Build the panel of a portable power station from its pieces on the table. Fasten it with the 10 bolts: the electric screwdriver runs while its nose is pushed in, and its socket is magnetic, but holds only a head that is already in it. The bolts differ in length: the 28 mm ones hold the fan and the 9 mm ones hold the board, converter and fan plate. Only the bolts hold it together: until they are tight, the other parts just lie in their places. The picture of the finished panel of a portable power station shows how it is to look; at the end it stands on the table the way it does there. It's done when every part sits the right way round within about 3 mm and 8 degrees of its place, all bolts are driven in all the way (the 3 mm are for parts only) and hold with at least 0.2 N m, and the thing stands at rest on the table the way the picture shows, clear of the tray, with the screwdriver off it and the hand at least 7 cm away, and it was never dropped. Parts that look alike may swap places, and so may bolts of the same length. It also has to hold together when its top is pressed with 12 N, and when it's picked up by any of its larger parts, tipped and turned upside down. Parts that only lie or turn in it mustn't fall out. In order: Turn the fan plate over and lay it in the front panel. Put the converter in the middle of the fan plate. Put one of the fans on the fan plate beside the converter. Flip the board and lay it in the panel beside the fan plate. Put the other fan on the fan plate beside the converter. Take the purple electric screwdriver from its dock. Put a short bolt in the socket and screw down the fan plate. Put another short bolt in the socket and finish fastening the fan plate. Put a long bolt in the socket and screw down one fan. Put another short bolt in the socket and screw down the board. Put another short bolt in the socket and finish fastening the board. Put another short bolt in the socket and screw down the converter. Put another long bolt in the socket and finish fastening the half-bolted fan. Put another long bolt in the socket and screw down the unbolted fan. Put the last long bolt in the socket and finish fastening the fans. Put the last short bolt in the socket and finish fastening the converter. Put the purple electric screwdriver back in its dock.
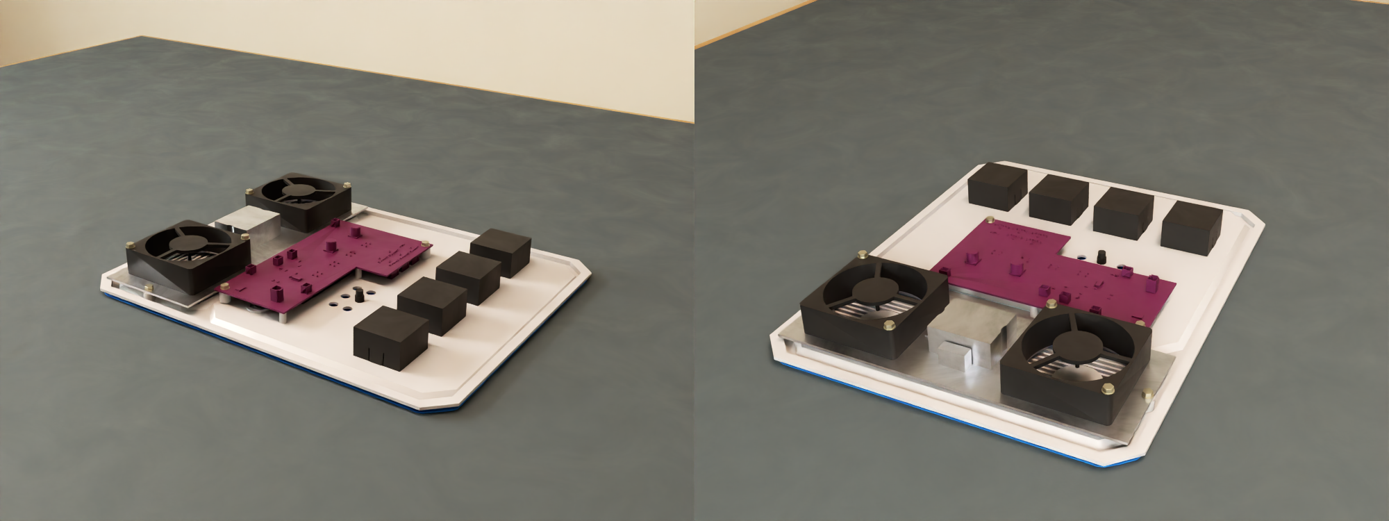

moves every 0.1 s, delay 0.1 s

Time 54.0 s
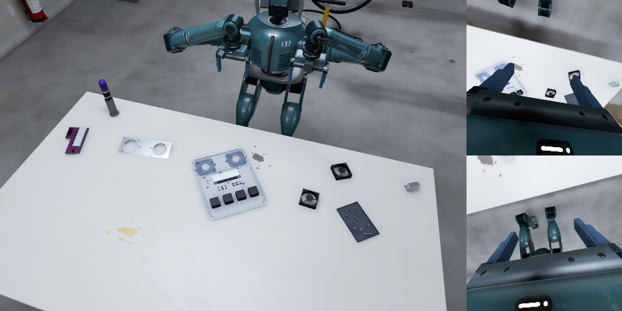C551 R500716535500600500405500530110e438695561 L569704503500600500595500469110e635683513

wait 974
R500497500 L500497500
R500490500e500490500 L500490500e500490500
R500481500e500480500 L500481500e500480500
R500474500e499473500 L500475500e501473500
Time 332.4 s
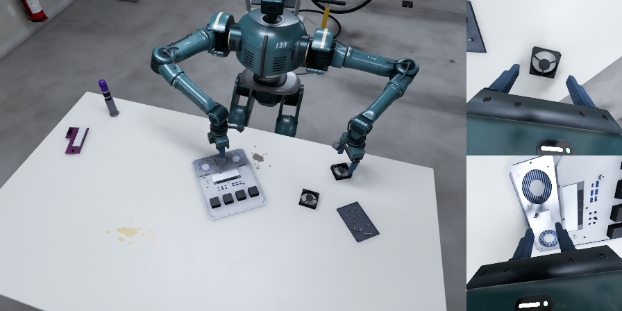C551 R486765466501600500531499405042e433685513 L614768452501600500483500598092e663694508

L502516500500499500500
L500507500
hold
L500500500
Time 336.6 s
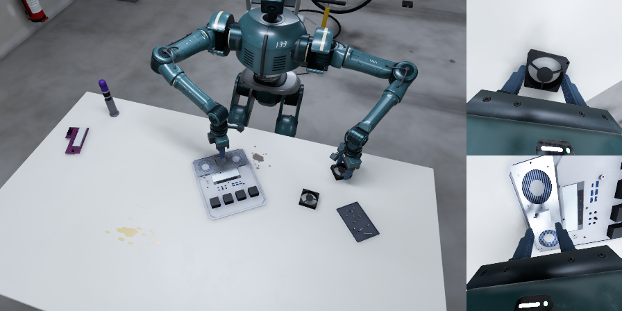C551 R486765466501600500531499405042e433684513 L615781453501600500482500598067e661695504

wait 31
L500498500
L500494500
L500487500
L500477500
L499470499500498500500
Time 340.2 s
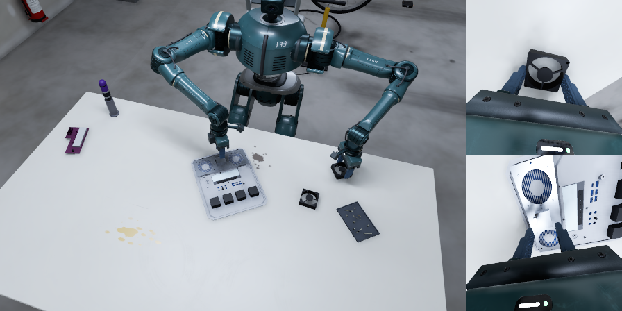C551 R486765466501600500531499405042e433684513 L615779453501600500481500598067e662694505

L498470497500492500500
L496475495500486500500
L493483493500478500500
L491491491500473500500
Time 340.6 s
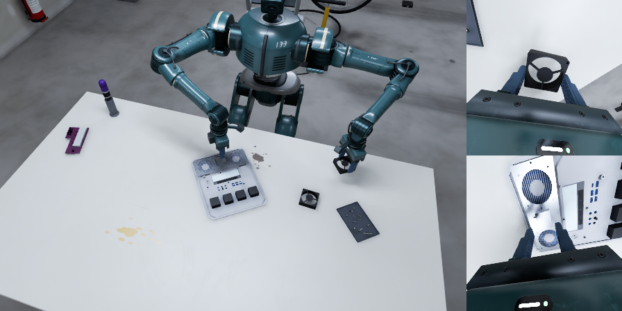C551 R486765466501600500531499405042e433684513 L615767452501600500471500596067e663693507

L491497489500468500500
L491500489500467500500
L490500488499466500500
L490499489499467500500e493495486
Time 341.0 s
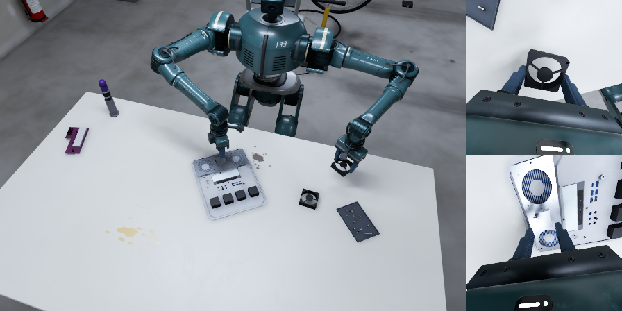C551 R486765466501600500531499405042e433684513 L611765448500600501434500575067e660693502

L491499489499466500500
L490500489500467500500
L490501489500466500500
L490499488499466500500
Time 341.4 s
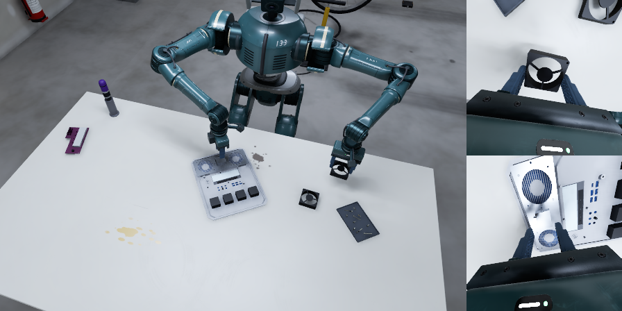C551 R486765466501600500531499405042e433684513 L607765443500600500407500535067e657692496

L491499489499466500500e492496488
L490499489500466500500
L490499488500467501500
L490500488499466501500
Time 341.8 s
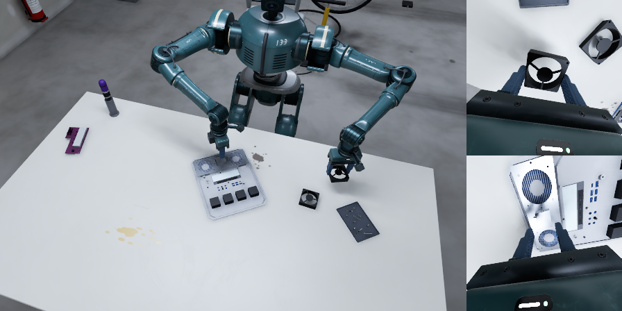C551 R486764466501600499531499405042e433683512 L603765439500600500401500487067e653691491

L490499489499466500500e490498488
Re501502500 L490499489500467500500
L490499488500466500500e489497488
Re501503501 L491500488500466500500
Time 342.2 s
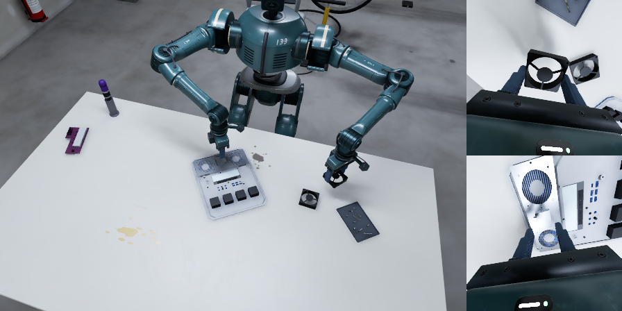C551 R486765466501600499531499405042e433683512 L599764434500600500418499443067e650691487

R500498499500500500500 L490498488499466500500e489493488
R500502501e500505500 L490501490500466500500
L489497488499466500500e488494489
L490501490500466500500
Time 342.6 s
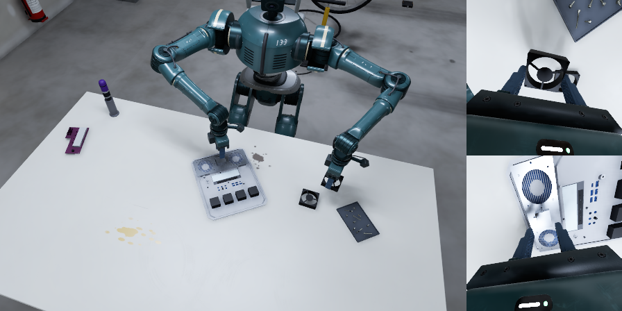C551 R486764466501600500531499405042e433683512 L595764429499600499455499411067e645690482

L490499489500466501500
L491501490500467501500
L491499490500470500500
L492499492500474500500e490497493
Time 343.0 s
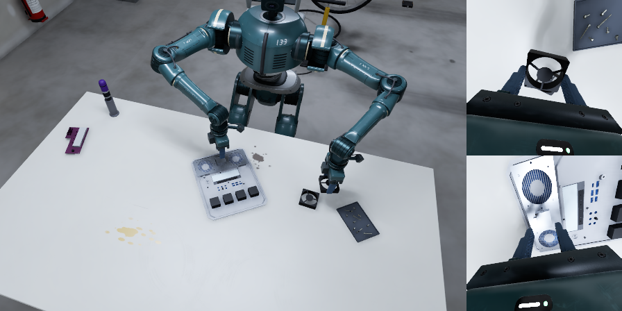C551 R486765466501600500531500405042e433683512 L591764425499600500501500400067e641690478

Re500502501 L495500494500482500500
L497500496499489500500e496497497
Re500505502 L499501499500495500500
Le499495499
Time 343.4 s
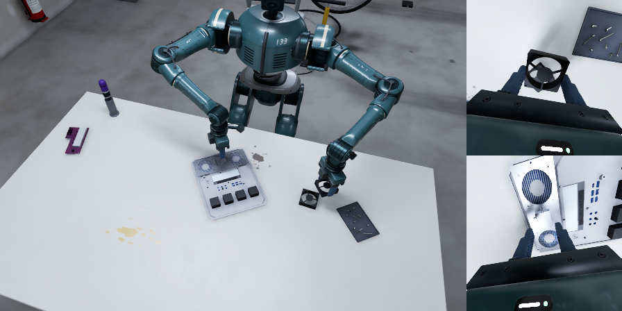C551 R486765466501600500531500405042e433683512 L588765423500600500529500404067e638691476

Re500504501
L500498499e499496500
Re500503501
Le499495499
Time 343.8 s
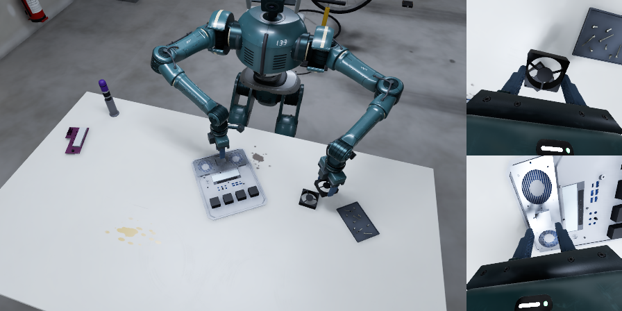C551 R486765466501600500531500405042e433683512 L588764423499600500530500405067e638691476

Re500504501
Le499495500
hold
hold
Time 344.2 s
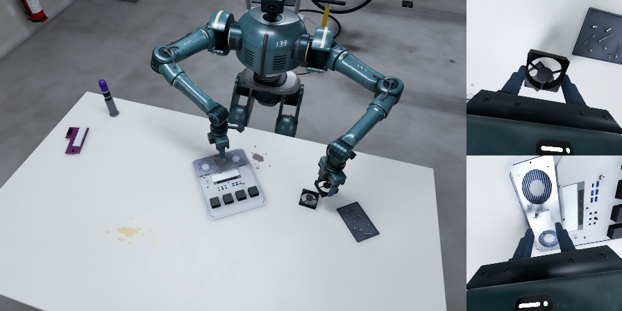C551 R486765466501600500531500405042e433684512 L588764423499600500530500405067e638691476

hold
hold
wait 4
B500497500
B500494500
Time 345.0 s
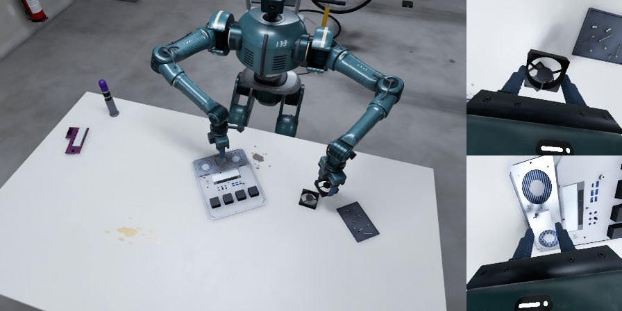C551 R486765466501600500531500405042e433683512 L588764423499600500530500405067e638689476

B500491500
B500489500
B500486500
B500483500
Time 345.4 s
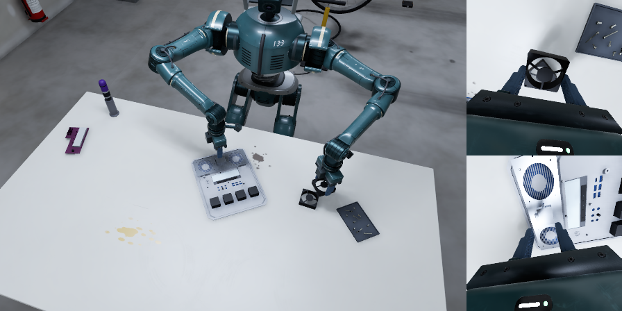C551 R483765467501600500531500405042e430683513 L585764424499600500530500405067e635690477

B500480500
B500478500
B499476500
B499473500
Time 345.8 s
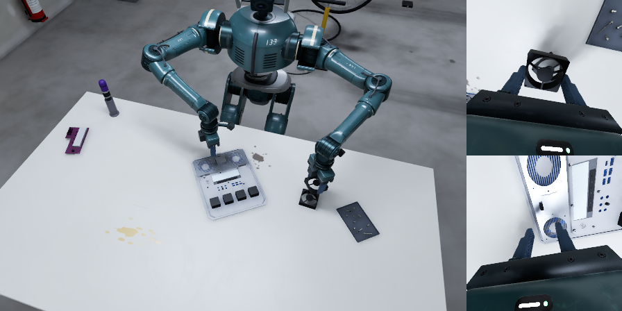C551 R475765469501600500531500405042e423683516 L577764426499600500530500405067e627690479

B500471500
B500469500
B500467500
B500465500
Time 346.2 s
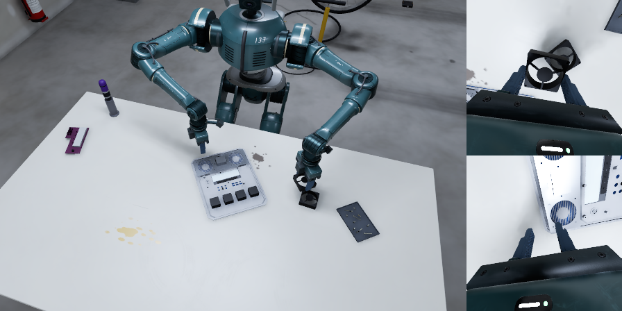C551 R464765473501600500531500405042e412683519 L566764429499600500530500405067e616689483

B500464500
B500463500
B500461500
B500460500
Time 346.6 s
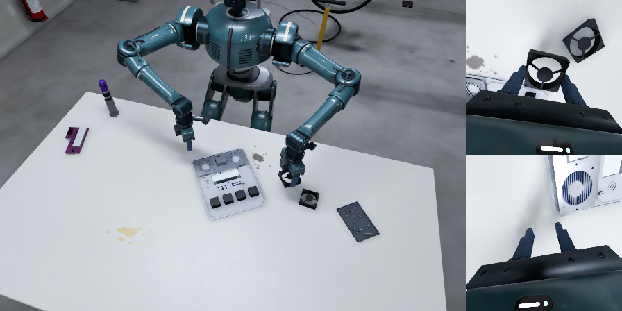C551 R450765477501600500531500405042e397683524 L552764434499600500530500405067e602690487

B499460500
B499459500
B500459500
B500457501
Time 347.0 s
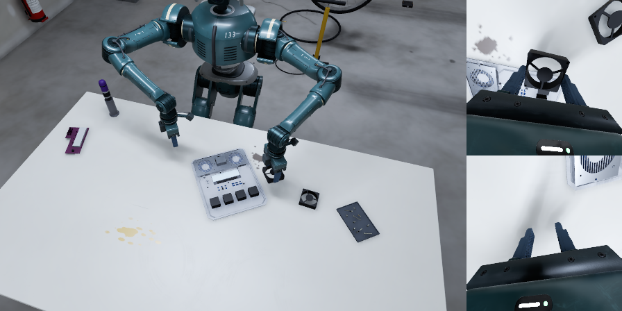C551 R434765482501600500531500405042e381683529 L536764439499600499530500405067e586689492

B500458500
B499458500
B500459500
B500459500
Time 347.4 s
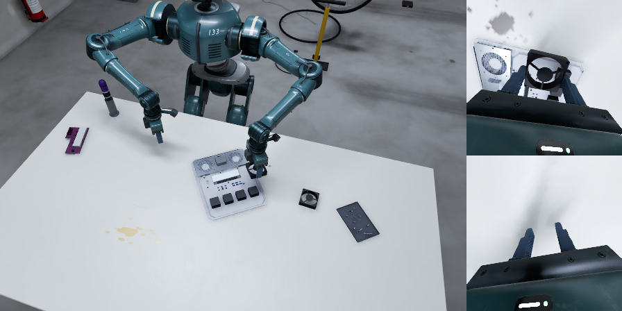C551 R417765487501600500531500405042e365683534 L519764444499600499530500405067e569689497

B500460500
B499461500
B500463500
B500464500
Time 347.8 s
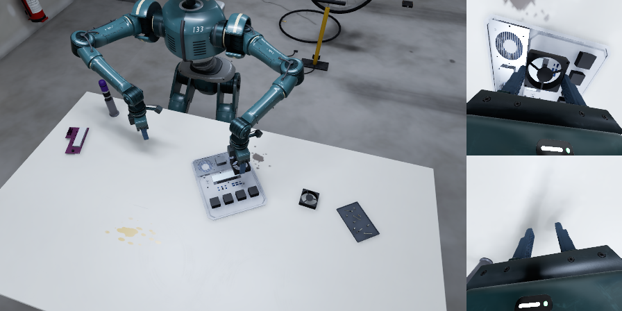C551 R401765492501600500531500405042e349683539 L503764449499600500530500405067e553689503

B500466500
B500466500
B500468500
B500470500
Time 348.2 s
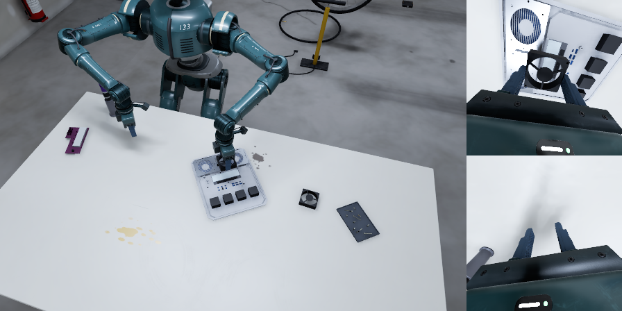C551 R387765497501600500531500405042e335683543 L490764454499600499530500405067e539689507

B499473500
B499475500
B500478500
B500480500
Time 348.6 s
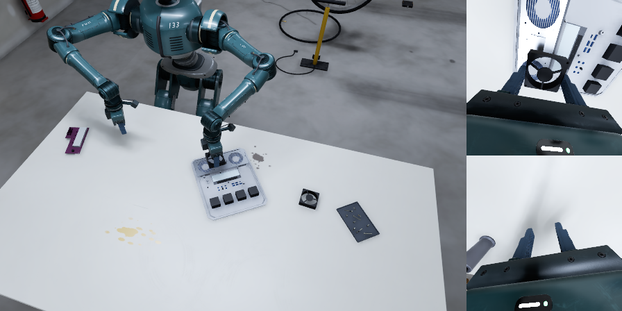C551 R376765500501600500531500405042e324683547 L478764457499600499530500405067e528689510

B500482500
B500485500
B500488500
B500491501
